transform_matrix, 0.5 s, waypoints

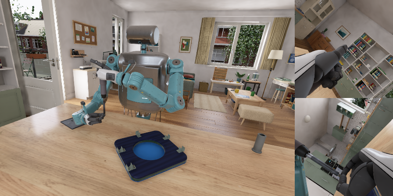R 503 -48 160, -33 90 27, 94 34 2, 0, tips 18 40 106, 19 52 108, 7 44 67. L 463 -108 392, -59 -81 5, -81 59 -3, 0, tips 65 -95 80, 22 -33 64, 5 -30 62. Base. Camera 1108 356 497, -91 -27 -30, -31 95 7
right matrix: 0.074 0.940 -0.333 0.503 -0.261 0.340 0.904 -0.048 0.963 0.020 0.270 0.160; gripper: 0.000; thumb: 0.018 0.040 0.106; index: 0.019 0.052 0.108; middle: 0.007 0.044 0.067
left matrix: 0.004 -0.809 -0.588 0.463 0.064 0.587 -0.807 -0.108 0.998 -0.034 0.054 0.392; gripper: 0.000; thumb: 0.065 -0.095 0.080; index: 0.022 -0.033 0.064; middle: 0.005 -0.030 0.062
base: 0.000 0.000 0.000

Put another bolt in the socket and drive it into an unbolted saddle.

right matrix: 0.073 0.940 -0.333 0.502 -0.261 0.340 0.904 -0.048 0.963 0.021 0.270 0.160; thumb: 0.018 0.042 0.105; index: 0.020 0.049 0.106
left matrix: 0.003 -0.764 -0.645 0.459 0.060 0.644 -0.763 -0.105 0.998 -0.036 0.048 0.391; thumb: 0.063 -0.096 0.080; index: 0.022 -0.036 0.061; middle: 0.005 -0.034 0.058
